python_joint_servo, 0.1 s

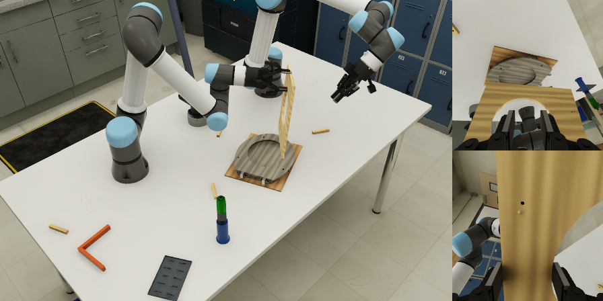R joints 45 16 124 226 93 75, 413 100 348, 75 66 -9, 12 -26 -96, 55. L joints -9 13 86 70 57 26, 566 232 289, -31 -61 -73, 73 -65 23, 31. Camera 1286 -1002 1202, -56 51 -65, 69 72 -3
right.servo_j([0.783, 0.284, 2.169, 3.936, 1.629, 1.303])
right.gripper.move(0.055)
left.servo_j([-0.158, 0.227, 1.509, 1.221, 0.989, 0.446])
left.gripper.move(0.031)

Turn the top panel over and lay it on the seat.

right.servo_j([0.806, 0.235, 2.181, 3.775, 1.728, 1.384])
right.gripper.move(0.044)
left.servo_j([-0.155, 0.133, 1.647, 1.426, 1.102, 0.574])
